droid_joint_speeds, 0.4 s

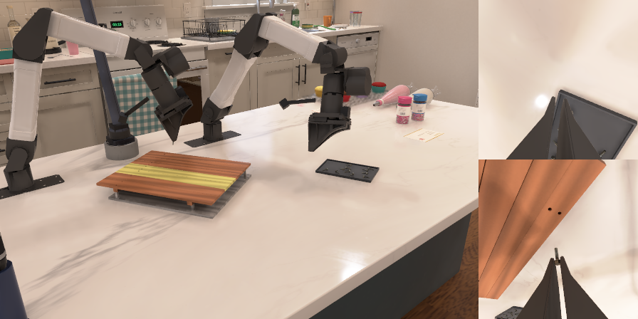R joints 73 15 96 44 92 0, 187 83 846, 16 39 -91, -95 31 -4, 6. L joints -18 33 77 63 68 6, 458 359 824, 22 -33 -92, -35 85 -39, 8. Camera 1176 -420 1209, -75 55 -37, 60 80 -3

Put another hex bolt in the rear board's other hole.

[0.01, -0.03, 0.10, 0.08, -0.05, 0.12, 1.00, 0.08, 0.33, -0.47, -0.30, 0.62, -0.34, 0.90]
